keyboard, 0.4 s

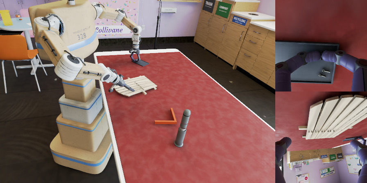R -37 651 1045, 42 65 64, -73 -18 66, 110, tips 0 -64 146, 0 63 147. L 21 755 1652, 0 100 0, -79 0 61, 1, tips 0 9 130, 0 -8 131. Base. Camera 758, 3 56 83, 100 -6 0

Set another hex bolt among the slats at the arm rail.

L> r3 x1 thumb 0 -3 -1 index 0 3 -1
